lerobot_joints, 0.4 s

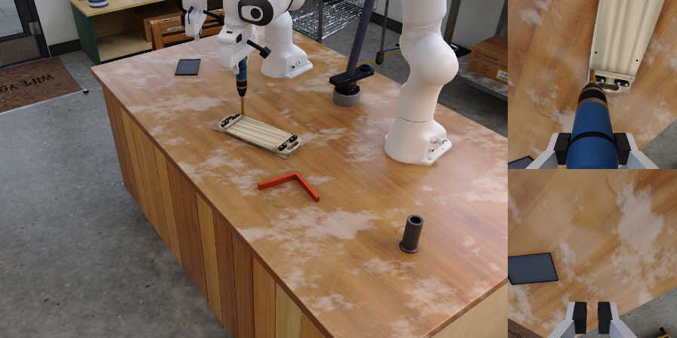R joints 0 -26 -7 164 -5 43 37, 401 -400 219, 0 0 -100, 65 76 0, 10. L joints 30 14 25 120 -8 48 -1, 399 -102 210, -1 1 -100, 87 50 0, 36. Camera 1173 1180 917, -43 -67 -60, -84 55 -2
{"right_j1.pos": -0.3, "right_j2.pos": -26.1, "right_j3.pos": -7.1, "right_j4.pos": 163.5, "right_j5.pos": -4.6, "right_j6.pos": 42.7, "right_j7.pos": 36.8, "right_grip.pos": 12, "left_j1.pos": 29.7, "left_j2.pos": 14.5, "left_j3.pos": 24.7, "left_j4.pos": 120.2, "left_j5.pos": -7.8, "left_j6.pos": 47.5, "left_j7.pos": -0.6, "left_grip.pos": 45}

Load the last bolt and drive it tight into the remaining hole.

{"right_j1.pos": -0.3, "right_j2.pos": -26.1, "right_j3.pos": -7.1, "right_j4.pos": 163.5, "right_j5.pos": -4.6, "right_j6.pos": 42.7, "right_j7.pos": 36.8, "right_grip.pos": 12, "left_j1.pos": 29.8, "left_j2.pos": 14.8, "left_j3.pos": 24.6, "left_j4.pos": 120.5, "left_j5.pos": -8.1, "left_j6.pos": 46.9, "left_j7.pos": -0.4, "left_grip.pos": 0}
